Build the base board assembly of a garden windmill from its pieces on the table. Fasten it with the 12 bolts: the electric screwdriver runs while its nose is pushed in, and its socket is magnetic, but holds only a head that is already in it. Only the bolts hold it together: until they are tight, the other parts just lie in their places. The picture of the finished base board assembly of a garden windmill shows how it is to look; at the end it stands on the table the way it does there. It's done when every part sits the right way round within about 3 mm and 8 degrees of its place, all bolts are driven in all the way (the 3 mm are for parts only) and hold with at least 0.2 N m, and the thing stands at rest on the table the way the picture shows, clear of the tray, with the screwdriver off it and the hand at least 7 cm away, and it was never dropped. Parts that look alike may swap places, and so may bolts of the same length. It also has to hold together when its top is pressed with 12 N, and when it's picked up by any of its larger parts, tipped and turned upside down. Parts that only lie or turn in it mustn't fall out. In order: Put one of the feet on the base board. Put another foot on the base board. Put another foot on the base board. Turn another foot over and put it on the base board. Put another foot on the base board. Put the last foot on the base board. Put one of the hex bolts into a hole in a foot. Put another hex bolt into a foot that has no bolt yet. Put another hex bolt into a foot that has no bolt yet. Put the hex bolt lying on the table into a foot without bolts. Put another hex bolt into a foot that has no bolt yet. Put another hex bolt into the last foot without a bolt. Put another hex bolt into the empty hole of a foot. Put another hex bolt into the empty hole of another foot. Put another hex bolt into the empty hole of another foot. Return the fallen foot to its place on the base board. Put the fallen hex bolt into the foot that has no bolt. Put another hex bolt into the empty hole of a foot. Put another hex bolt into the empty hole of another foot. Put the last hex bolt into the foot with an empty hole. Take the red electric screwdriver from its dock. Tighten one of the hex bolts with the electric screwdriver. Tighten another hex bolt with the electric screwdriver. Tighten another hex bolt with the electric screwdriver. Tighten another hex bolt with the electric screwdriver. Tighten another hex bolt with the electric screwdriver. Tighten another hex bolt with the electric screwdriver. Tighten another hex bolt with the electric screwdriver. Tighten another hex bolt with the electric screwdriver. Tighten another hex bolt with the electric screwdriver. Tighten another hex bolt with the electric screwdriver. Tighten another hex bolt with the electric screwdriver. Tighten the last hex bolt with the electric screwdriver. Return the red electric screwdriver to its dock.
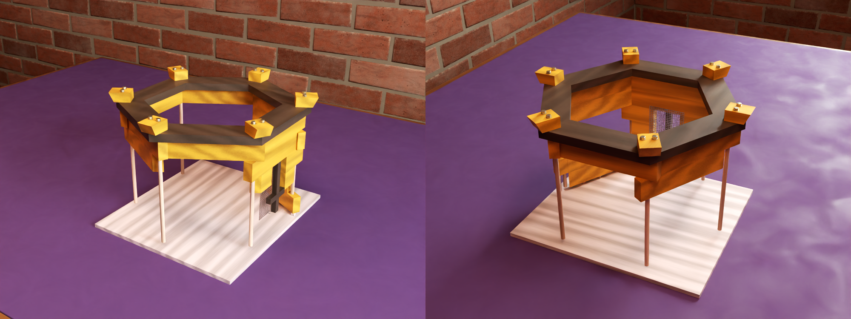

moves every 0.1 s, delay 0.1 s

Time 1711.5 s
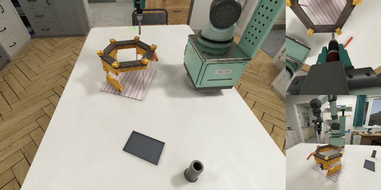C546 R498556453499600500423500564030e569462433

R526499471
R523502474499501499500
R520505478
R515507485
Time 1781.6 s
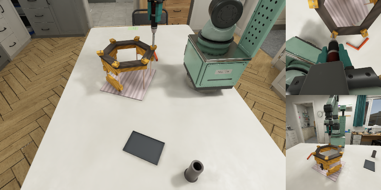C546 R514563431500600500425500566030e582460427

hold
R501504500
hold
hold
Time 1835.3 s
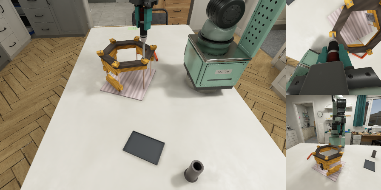C546 R501560400500600499425501566029e570462423

hold
R500501500
hold
hold
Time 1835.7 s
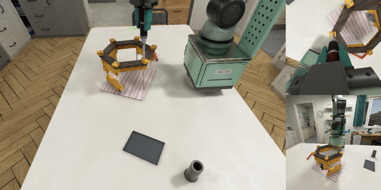C546 R501560400500600499425501566029e569462423

R500500499
hold
R500500500
hold
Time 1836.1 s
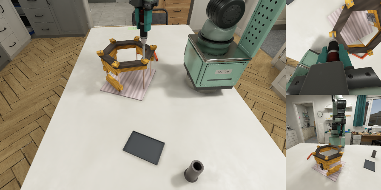C546 R501561400500600499425500566029e569462423

hold
hold
hold
hold
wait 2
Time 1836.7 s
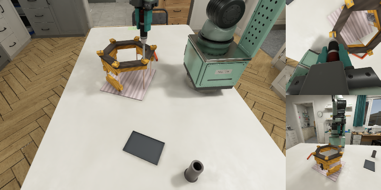C546 R501561400500600499425500566029e569462423

hold
hold
hold
hold
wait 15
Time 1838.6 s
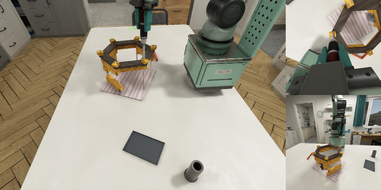C546 R501561400500600499425500566029e569462423

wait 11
R500501500
R500503500
R500504500
R500505500
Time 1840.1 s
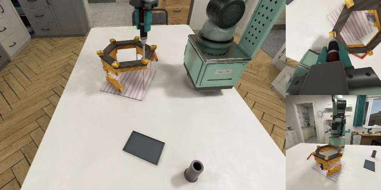C546 R501561400500600499425500566029e569462423

hold
hold
hold
hold
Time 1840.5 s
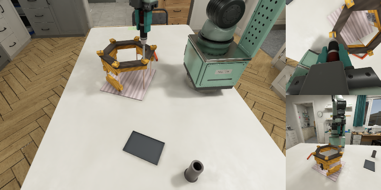C546 R501562400500600499425500566029e568463423

R500504500
hold
hold
hold
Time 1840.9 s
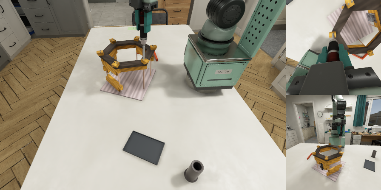C546 R501562400500600499425501566029e568463423

R500504500
hold
hold
hold
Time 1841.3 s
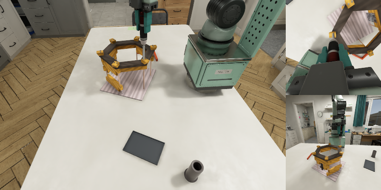C546 R501562400500600499425501566029e568463423

R501504500
hold
hold
hold
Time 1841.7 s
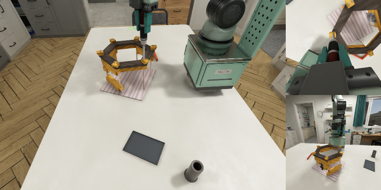C546 R501562400500600499425500566029e568463423

hold
R500504500
hold
hold
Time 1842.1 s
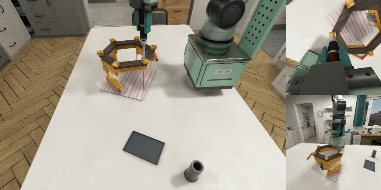C546 R501562400500600499425500566029e568463423

hold
R500504500
hold
hold
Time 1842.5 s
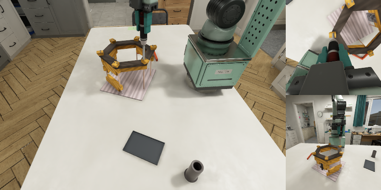C546 R501563400500600499425500566029e568463423

hold
hold
R500504500
hold
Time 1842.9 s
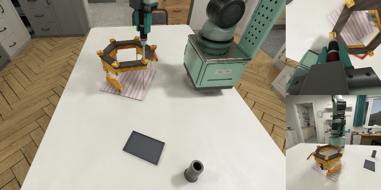C546 R501563400500600499425501566029e568463423

hold
hold
hold
R500504500
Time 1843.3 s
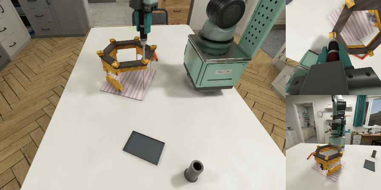C546 R501563400500600499425501566029e568463423

hold
hold
hold
R501504500
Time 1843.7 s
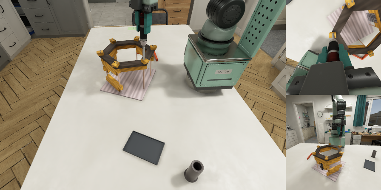C546 R501563400500600499425501566029e567463423

hold
hold
hold
R500504499
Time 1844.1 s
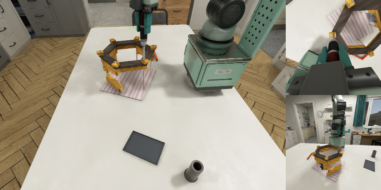C546 R501563400500600499425500566029e568463423

hold
hold
hold
R500504500
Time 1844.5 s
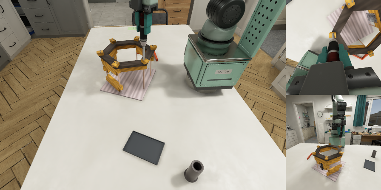C546 R501563400500600500425500566029e567463423

hold
hold
hold
hold
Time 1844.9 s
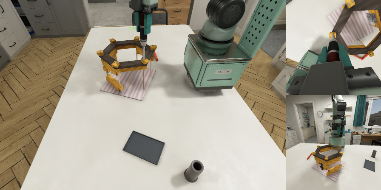C546 R501564400500600499425500566029e567463423

hold
hold
hold
hold
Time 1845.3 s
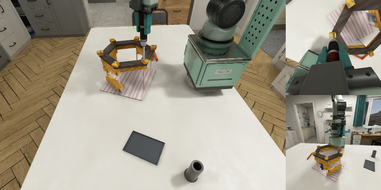C546 R501564400500600499425500566029e567463423

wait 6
R500502500
R500500500
R500499499500499500500
R501499499500498500500
R501498500499498500500
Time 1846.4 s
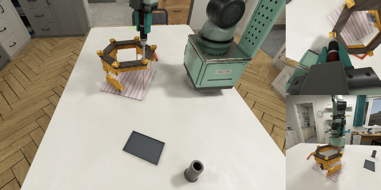C546 R501563400500600500424500565029e568463423

R501498500499498500500
R500496500500498499500
R500495500
R500495500
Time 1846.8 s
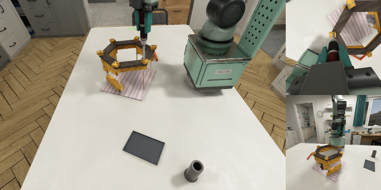C546 R502562400500600499422501563029e568463423

hold
R500499500
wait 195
R500497500
R500490499
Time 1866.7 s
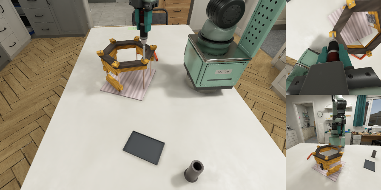C546 R502561400500600499422501563029e568463423

R502486493
R506488479
R510493466
R514499456
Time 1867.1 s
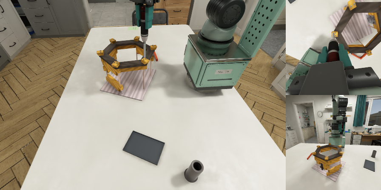C546 R503557396500600499423501563029e570462423

R515504453500501500500
R516506451
R516507451
R515509451
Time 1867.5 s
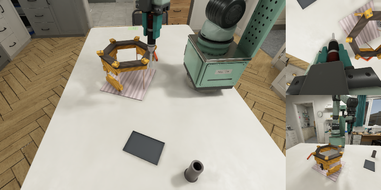C546 R509558375500600500423500564029e568463418

R515511451499501500500
R515513452
R516513453
R518512456
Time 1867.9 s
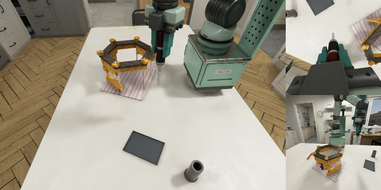C546 R516563353501600499424501565029e561466410

R520513456
R519513455500501500500
R520514453
R520514454
